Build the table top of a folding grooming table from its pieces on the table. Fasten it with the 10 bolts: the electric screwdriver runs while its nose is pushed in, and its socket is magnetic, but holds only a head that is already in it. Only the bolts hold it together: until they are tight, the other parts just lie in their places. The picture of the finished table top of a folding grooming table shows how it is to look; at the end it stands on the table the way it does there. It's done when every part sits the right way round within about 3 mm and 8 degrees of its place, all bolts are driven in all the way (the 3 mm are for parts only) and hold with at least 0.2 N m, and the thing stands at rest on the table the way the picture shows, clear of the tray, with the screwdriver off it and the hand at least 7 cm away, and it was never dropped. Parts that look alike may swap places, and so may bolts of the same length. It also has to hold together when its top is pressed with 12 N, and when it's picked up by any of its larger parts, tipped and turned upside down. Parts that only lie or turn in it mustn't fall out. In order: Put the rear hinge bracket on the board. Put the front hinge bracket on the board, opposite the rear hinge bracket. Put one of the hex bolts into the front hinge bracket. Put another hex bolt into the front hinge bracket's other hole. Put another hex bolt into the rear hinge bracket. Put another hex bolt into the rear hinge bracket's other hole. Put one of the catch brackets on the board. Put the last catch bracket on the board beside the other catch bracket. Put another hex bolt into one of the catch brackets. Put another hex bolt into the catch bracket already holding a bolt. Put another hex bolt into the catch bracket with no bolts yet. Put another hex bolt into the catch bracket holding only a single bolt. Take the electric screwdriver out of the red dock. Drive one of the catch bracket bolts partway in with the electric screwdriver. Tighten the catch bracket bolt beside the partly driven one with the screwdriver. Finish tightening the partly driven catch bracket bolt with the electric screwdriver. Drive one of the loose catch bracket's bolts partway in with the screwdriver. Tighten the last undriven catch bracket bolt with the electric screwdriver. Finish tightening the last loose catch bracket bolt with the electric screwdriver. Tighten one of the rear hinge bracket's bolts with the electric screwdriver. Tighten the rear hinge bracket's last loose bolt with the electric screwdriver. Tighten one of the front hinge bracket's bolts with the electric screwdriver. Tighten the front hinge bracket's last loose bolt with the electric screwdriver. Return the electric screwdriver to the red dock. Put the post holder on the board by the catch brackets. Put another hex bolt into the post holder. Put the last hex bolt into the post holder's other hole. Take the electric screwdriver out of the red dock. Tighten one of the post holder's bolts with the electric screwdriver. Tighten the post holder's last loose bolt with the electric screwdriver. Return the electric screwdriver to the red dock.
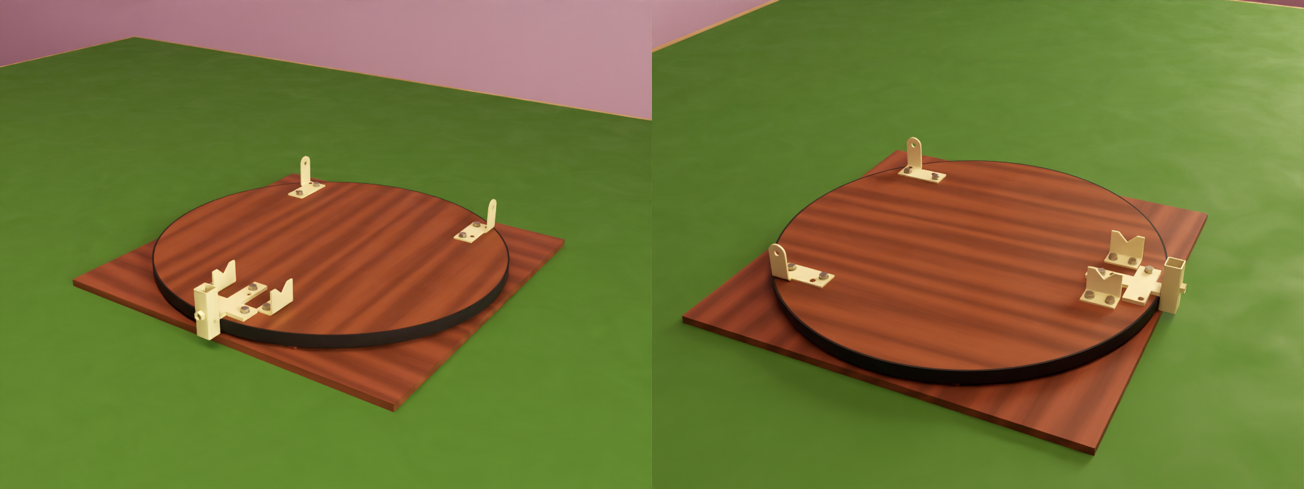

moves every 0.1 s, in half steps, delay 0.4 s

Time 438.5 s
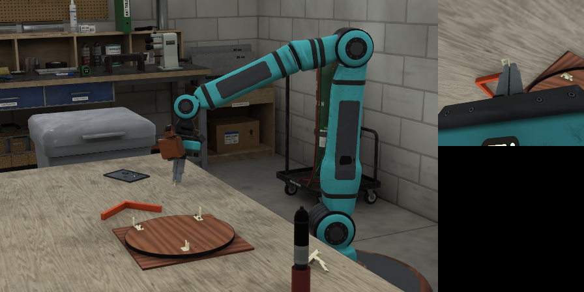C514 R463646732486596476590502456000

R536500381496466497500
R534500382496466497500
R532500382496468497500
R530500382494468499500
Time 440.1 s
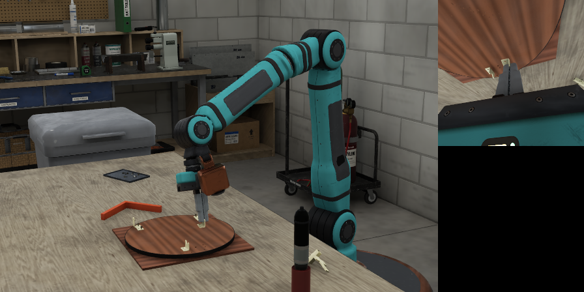C514 R487648644511595469595500532001

R500510500
hold
hold
hold
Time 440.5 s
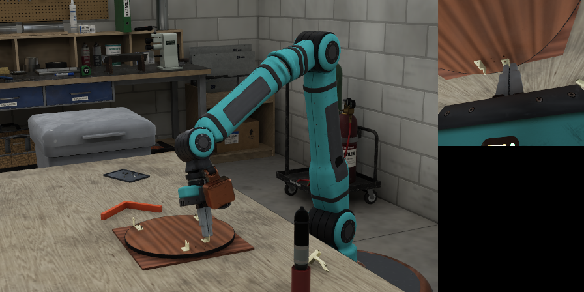C514 R489653636513594469592500539000

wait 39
R500500502
R499504504
R499508504
R499506504
R500504502
hold
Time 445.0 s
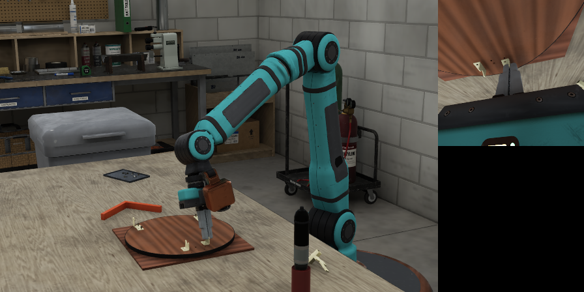C514 R489655636513594468592500539000

hold
hold
hold
hold
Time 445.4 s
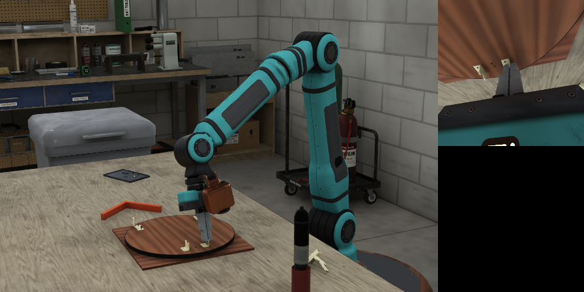C514 R488657636513594468592500539000

hold
hold
hold
R502498502
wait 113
R500498502500502500514
R500498502500502500507
R502498502500500500500
hold
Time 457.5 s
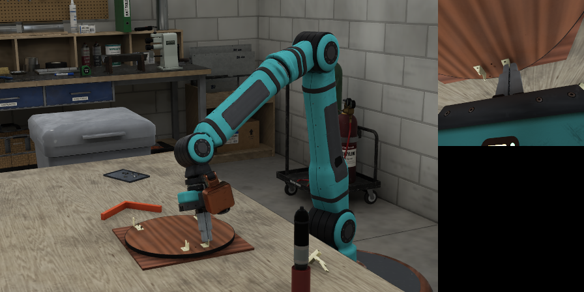C514 R489657636513594468592500539000

R501490504
R496470507
R493450517502504500500
R487442536507514497500
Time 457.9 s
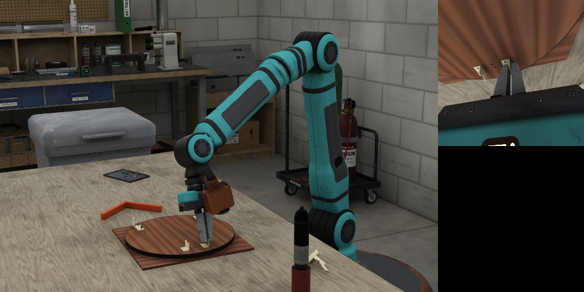C514 R488657636513594468592500539005

R481448555511524494500
R475466573514532491500
R471484582516536491500
R470496588518538491500
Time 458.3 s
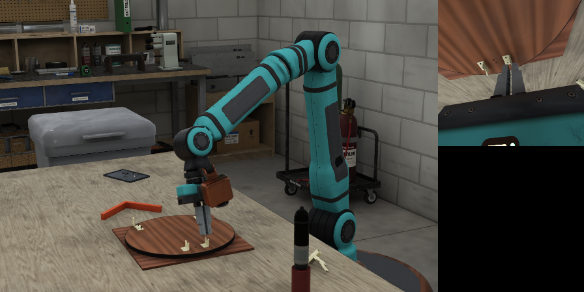C514 R487651638513594469593500537005

R470498588518538493500
R471500584518538493500
R471500582518538493500
R472502580518540493500
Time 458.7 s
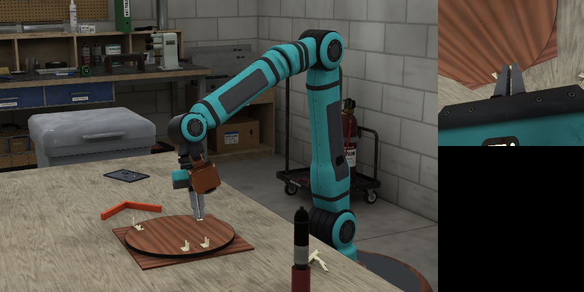C514 R483646651512596475598492517005

R474502580517540495500
R474502578519540498500
R472500576519538498500
R473498574519538498500
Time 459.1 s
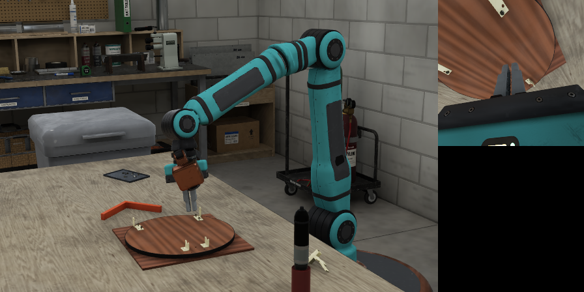C514 R477646667512598482599486491005

R473498574517540497500
R473498572516540499500
R475496573518540502500
R476496571518540502500
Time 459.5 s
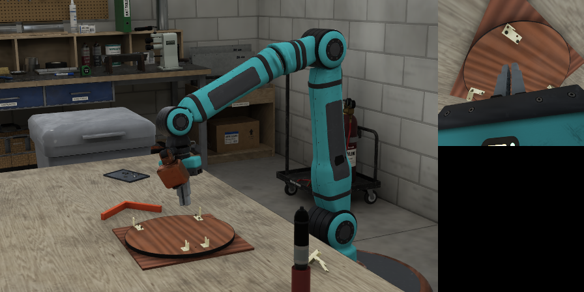C514 R472647681511599490593486465005

R478496571518540502500
R478498571518540504500
R478498569518538504500
R478498569518538504500
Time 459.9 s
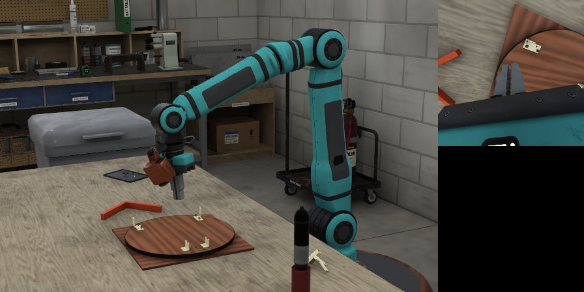C514 R467647693510599496582489444005

R478498569515540505500
R476496569517540506500
R478496567517540507500
R476496567517538507500
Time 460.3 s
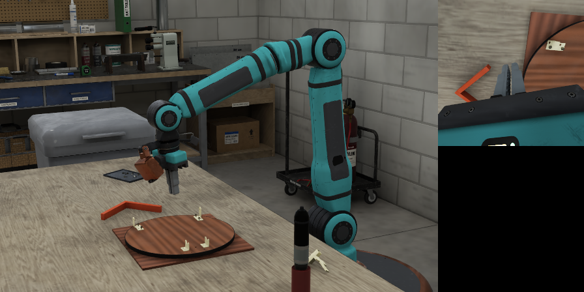C514 R462646708509599505562498422005

R476498569517538507500
R474500568517540507500
R474502566516540509505
R474502566516538511500
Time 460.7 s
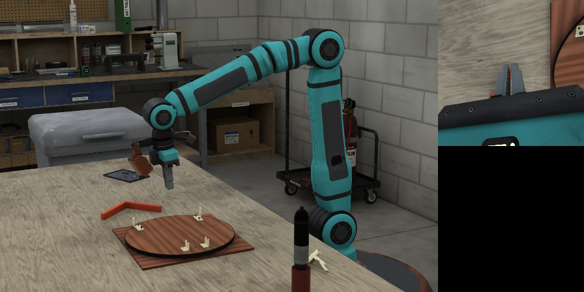C514 R458646719509599512542507410005

R476500569516538511500
R476500569516538511500
R476500569516538511500
R476500567516538513500
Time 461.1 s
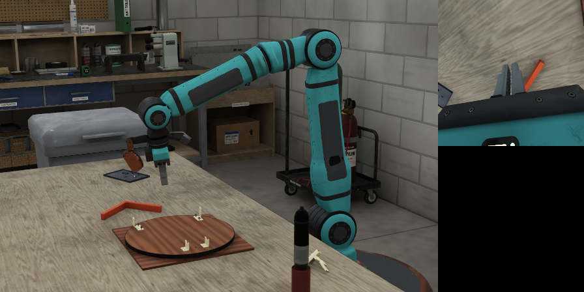C514 R453646733508598520514519403010

R477500565516538513500
R476498567518538514500
R478498567517536516500
R478498569517536516500
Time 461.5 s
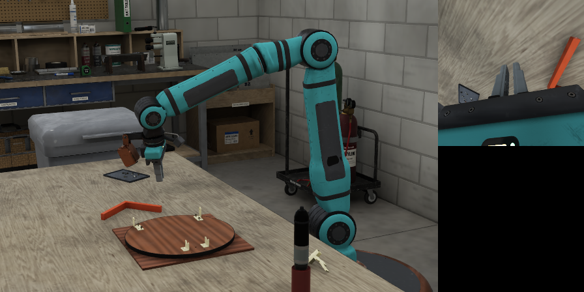C514 R448647746507596528488528405010

R478498569515536517500
R474498568515536517500
R476496567514536519500
R476496569516536520500
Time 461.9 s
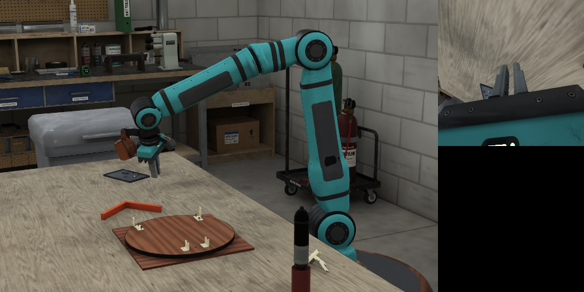C514 R444647759506593535463535414010

R476498571516536520500
R475498574516536520500
R475498574514534521500
R473496574514534521500
